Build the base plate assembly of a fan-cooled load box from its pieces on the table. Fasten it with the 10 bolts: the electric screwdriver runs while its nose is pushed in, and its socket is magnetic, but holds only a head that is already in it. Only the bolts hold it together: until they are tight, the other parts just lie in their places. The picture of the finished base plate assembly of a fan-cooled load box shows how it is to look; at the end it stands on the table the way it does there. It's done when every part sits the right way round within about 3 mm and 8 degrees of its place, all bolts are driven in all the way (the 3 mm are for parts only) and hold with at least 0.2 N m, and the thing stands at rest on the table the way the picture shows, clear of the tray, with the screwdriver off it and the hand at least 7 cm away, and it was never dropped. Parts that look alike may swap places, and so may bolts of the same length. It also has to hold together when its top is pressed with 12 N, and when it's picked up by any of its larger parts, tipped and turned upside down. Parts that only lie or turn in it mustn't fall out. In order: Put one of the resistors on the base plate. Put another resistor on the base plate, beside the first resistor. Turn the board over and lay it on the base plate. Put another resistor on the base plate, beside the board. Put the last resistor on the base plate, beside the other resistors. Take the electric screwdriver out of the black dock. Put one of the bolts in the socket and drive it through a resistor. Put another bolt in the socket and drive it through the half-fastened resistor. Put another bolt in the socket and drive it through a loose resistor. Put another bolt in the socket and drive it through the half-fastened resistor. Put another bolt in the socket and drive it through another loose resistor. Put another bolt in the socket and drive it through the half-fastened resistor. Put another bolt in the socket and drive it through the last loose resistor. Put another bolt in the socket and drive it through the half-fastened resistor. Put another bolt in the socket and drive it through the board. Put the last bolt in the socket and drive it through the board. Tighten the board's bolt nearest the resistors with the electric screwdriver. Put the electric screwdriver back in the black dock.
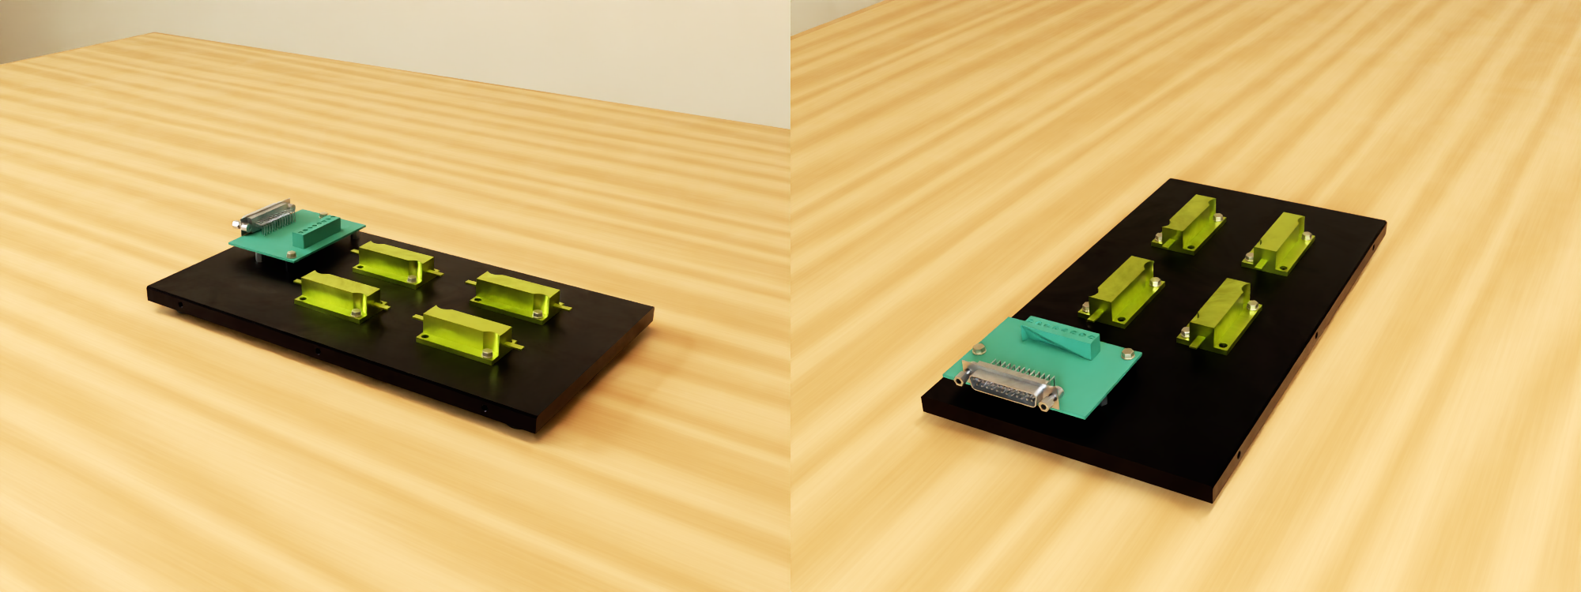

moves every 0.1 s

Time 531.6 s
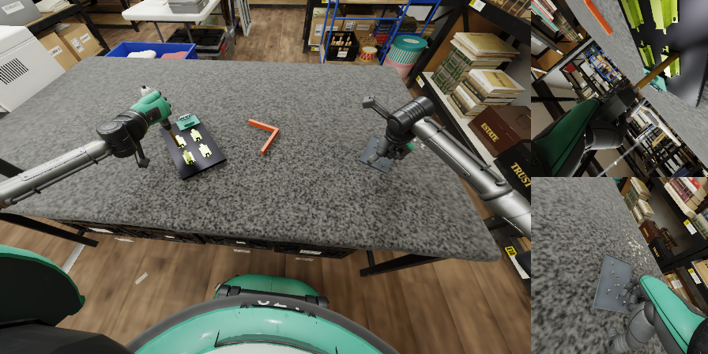C557 R588617341485598491581517556039t515510616i515584617m506543574r490540566l479539559e607571252 L411584373443508582418485444000t535436603i520461566m505462566r491467562l478469560e379556249

Lr500492491
hold
Ll500492489
Lm501493492
hold
Li500492492
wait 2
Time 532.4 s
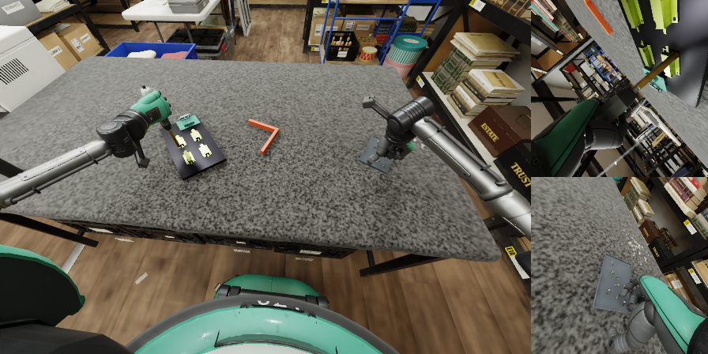C557 R588617341485598491581517556039t515510616i515584617m506543574r490540566l479539559e607571252 L411584373443508582418485444000t534436603i520461566m506462566r491466563l479468560e379556249

hold
Li501492492m500493492
hold
Lr499493491
hold
hold
hold
Li502492491
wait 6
Lm499493492r499493490
Li501492491
hold
hold
hold
hold
Li500492491m500493492
hold
Lr500493490
Lm501493493
hold
hold
Li501493491m500493492
hold
hold
hold
Li501493491
hold
hold
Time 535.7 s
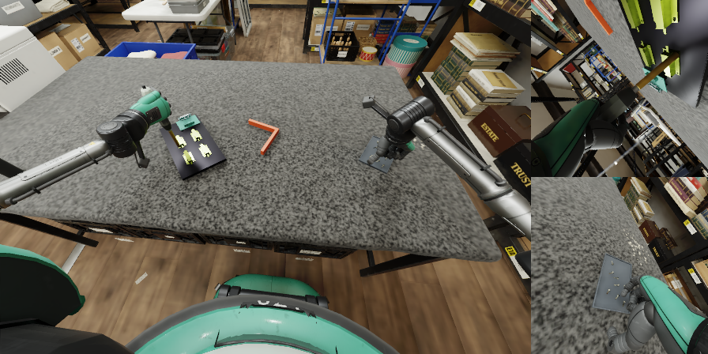C557 R588617341485598491581517556039t515510616i515584617m506543574r490540566l479539559e607571252 L411584373443508582418485444000t534436603i520461566m505462567r491466563l479468560e379556249

hold
R499501501
R497504503
R495507505
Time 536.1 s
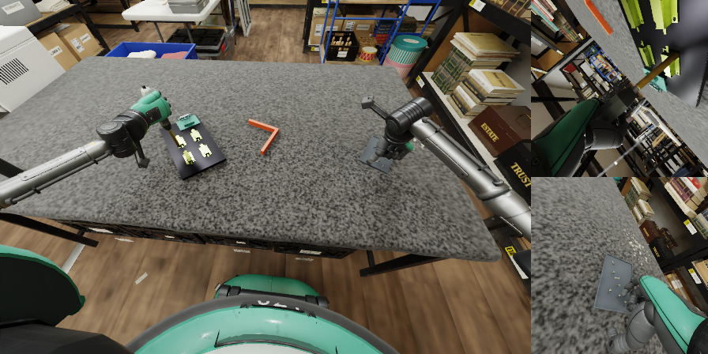C557 R587618341485598491581517556039t515510616i515584617m506543574r490540566l479539559e607572252 L411584373443508582418485444000t534436603i520461566m505462567r491466563l479468560e379556249

R494511506499500499500 Ll499492489
R494512506
R496511504 Li502493491
R498507502
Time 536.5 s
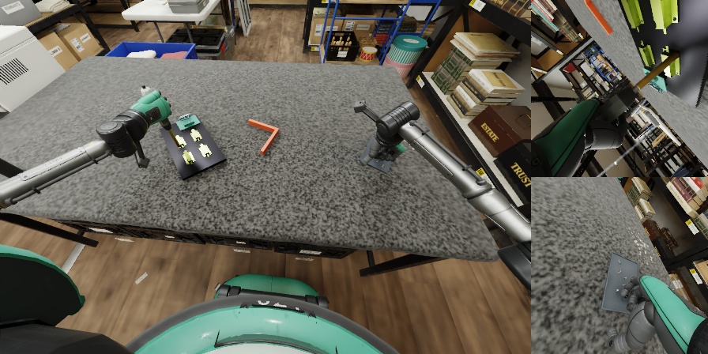C557 R586623343486599490581517555039t515510616i515584617m506543574r490540566l479539559e604573254 L411584373443508582418485444000t534436603i521461566m505462567r491466563l478468561e379556249

R499504502
R498501504
R497500507
R496499508e497497507 Li501492491
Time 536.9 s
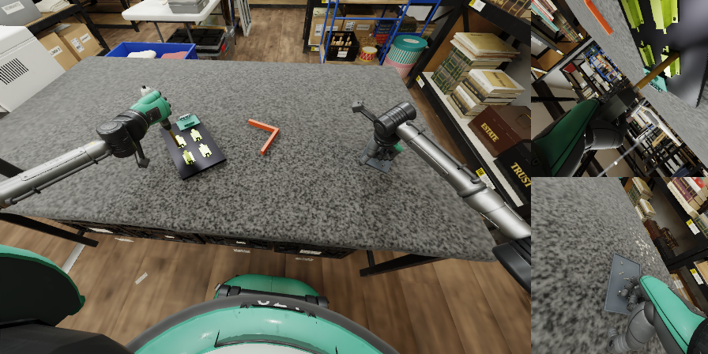C557 R585623345486599490581517555039t515510616i515584617m506543574r490540566l479539559e603574255 L411584373443508582418485444000t535436603i521461566m505462567r491466563l478468561e379556249

R496499509 Ll500493488
R495499509 Li500492491
R493499507
R492499506 Lm500493491
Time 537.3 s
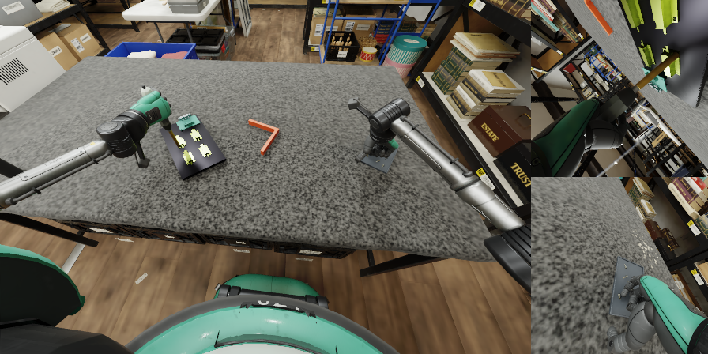C557 R583623348486599490581517555039t515510616i515584617m506543574r490540566l479539559e601573259 L411584373443508582418485444000t535436603i520461566m505462567r491466563l479468560e379556249

R493499504
R493499503t500501500i500499500
R496497502t500500499i500500499
R499495502t500503495i500497495
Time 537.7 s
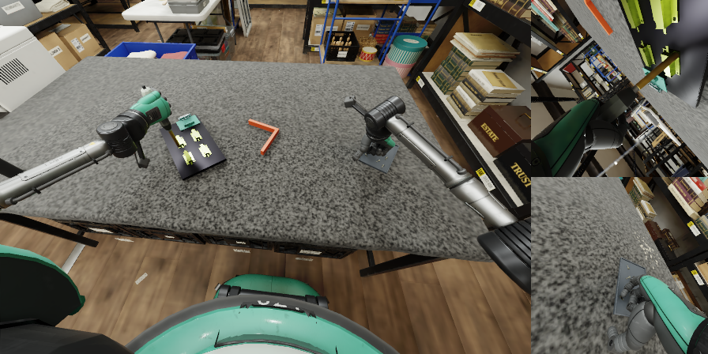C557 R581622349486599490582517555038t515510615i515583616m506543574r490540566l479539559e600573260 L411584373443508582418485444000t535436603i520461566m505462566r491467563l479468560e379556249

R501494500501499499500t500504499i500497500
R502495499502499497500t501511498i501489498m500500497r500500498l500500498
R504495498503499495500t502519496i503481495r500500497l501500497 Lr499493491
R505496499504498495500t502519495i503481493m500500497 Lm500493492
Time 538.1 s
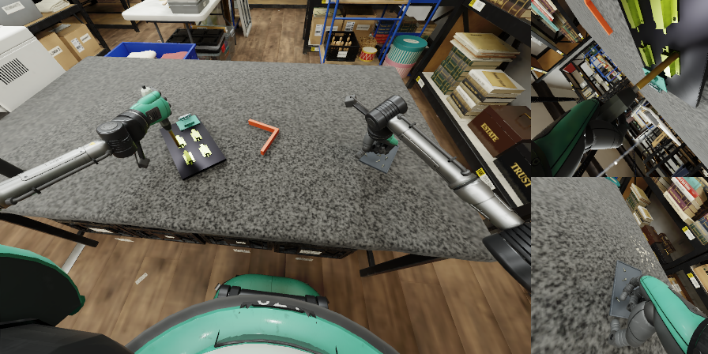C557 R582620348491599493581511557016t516525611i517568611m506544572r490540564l479539557e601573259 L411584373443508582418485444000t535436603i520461566m505462566r491467563l478468560e379556249

R507497499505498495500t502517494i503484493m500500497r500500497l501501497
R509499498507498496500t502515488i503488489m500500497r500500497
R511501497510498499500t502512490i502491491m500500497l500500498
R513503496513497503500t502511492i502491494m500500497r500500497l500500498
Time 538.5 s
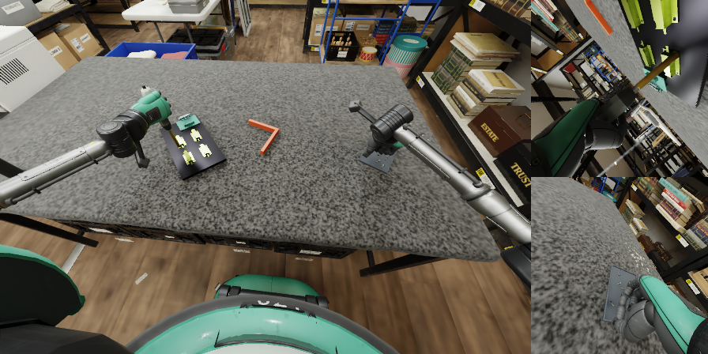C557 R586619348494600504580502560000t518541601i520554601m506544568r490540561l479540555e605573254 L411584373443508582418485444000t534436603i520461566m505462566r490467563l478468560e379556249

R514503495514497507500t502508497i501493499m500500497l500500498
R513503495514498509500t502510496i501491498m500500497r500501497l500501498
R510503497512498509500t501510495i500491497m500500497l500501498
R507502499509498507500t499492504i498506505m500500506r500500505l500499504
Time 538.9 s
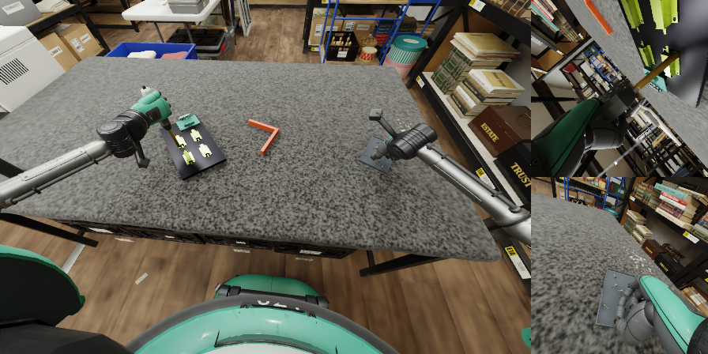C556 R591616350483596522578500563000t518543603i519553604m506544565r490541558l479541552e613567246 L412580377443508582418485444000t534436603i520461566m505462566r490467563l478468560e380552253

R504501500i499506504 Li502493491
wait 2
Rm500500502r500500502l500500502
Rm500500502
Rm500500502r500500502 Li501492491
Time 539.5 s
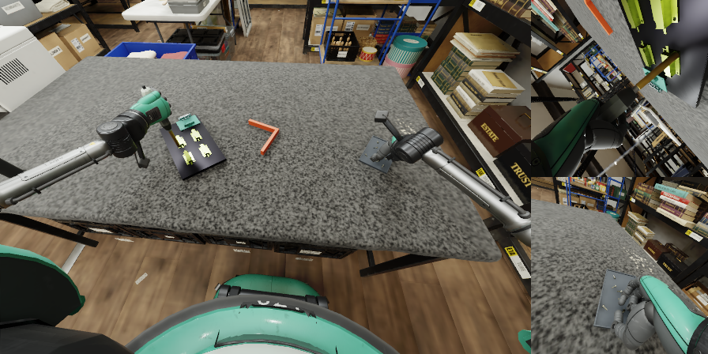C557 R591621347481595524577500563002t518535607i518560608m506543573r490540565l479539558e614571240 L411584373443508582418485444000t535436603i521461566m505462566r490467563l478468560e379556249

Rl500500501
Rm500500501l500500501 Li500492491
hold
Ll500492488
hold
hold
hold
hold
hold
Lr500492491
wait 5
Li501492491
hold
hold
Ll499493488
hold
Lr499493490
hold
Li502492491
hold
Ll500492488
hold
hold
hold
Li501492491
hold
Lm501493493
hold
Li500492491
hold
R498501502500502500500
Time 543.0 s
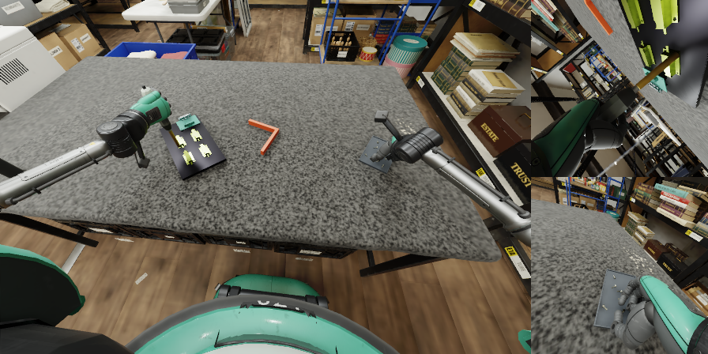C557 R591621347481595524577500563002t518534607i518560608m506543574r490540566l479539559e614571240 L411584373443508582418485444000t534436603i520461566m506462566r491466563l479468560e379556249

R497503503500505500500 Lm500493492
R494506506500508500500t500501499i500499499
R491508511500512500500t500503498i500496498m500500498r500500499l500500499
R490510512500513500500t501505497i501494497m500500497r500500497l501500497e482511518 L499506500
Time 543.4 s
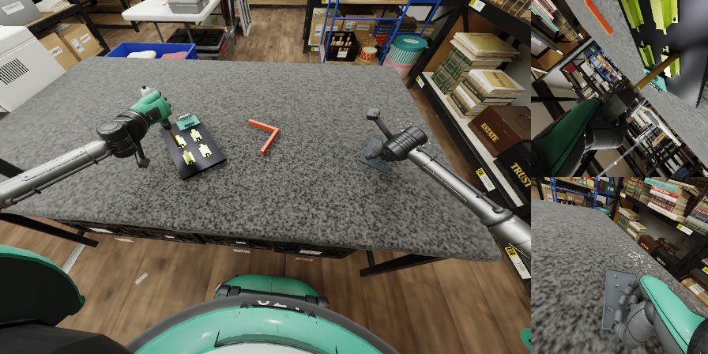C556 R590619353484595526585500552000t518536605i518558607m506543573r490540565l479539559e610570247 L412580377443508582418485444000t534436603i520461566m506462566r491466563l479468560e380552253

R492512509500510500500t501505498m500500497 Lm500493492
R496511505500506500500t500498502i500502502m500500502r500500501l500500501
R498509501m500500502l500500502 Li501492491
R500505501t499496502i499504502
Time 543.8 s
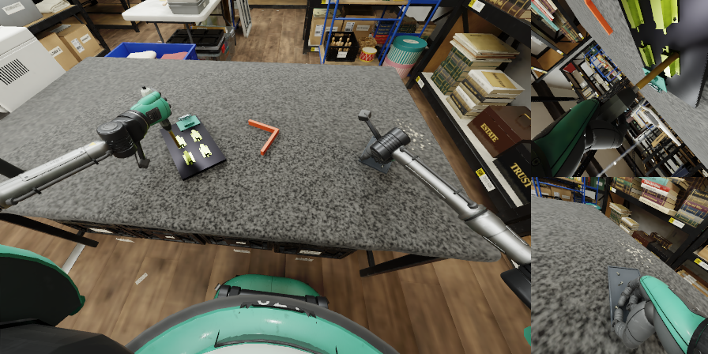C556 R588623355486595527589500546000t518536606i519558608m506543573r490540565l479539559e606573251 L411580378443508582418485444000t534436603i520461566m506462566r491466563l478468560e380552253

Rm500501501l500500501
Lm499493492
R499500500
hold
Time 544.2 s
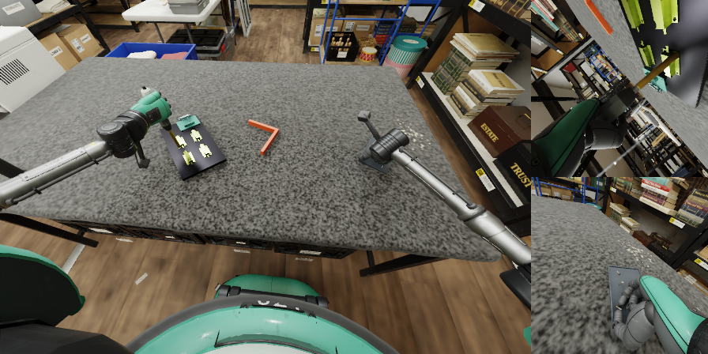C556 R588623355486595527589500546001t518535606i518559608m506544574r490540566l479539559e605573251 L411580377443508582418486444000t534436603i520461566m505462566r490466563l478468560e380552253

Lm500493492
Lr500492491
Li502492491l500492489
R500501500
